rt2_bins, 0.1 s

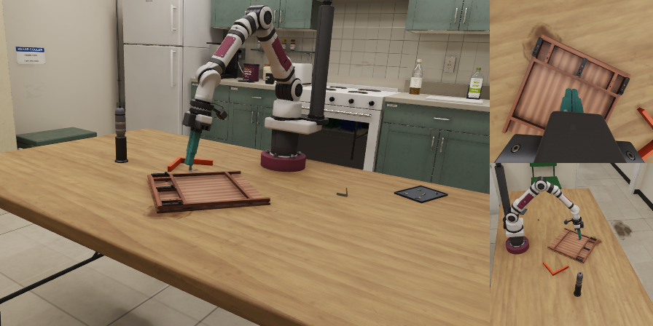R 468 -68 99, 22 -8 -97, -34 -94 0, 0. Camera 1334 661 406, -82 -51 -26, -54 84 5

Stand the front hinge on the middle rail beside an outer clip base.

0 125 111 126 127 128 116 255
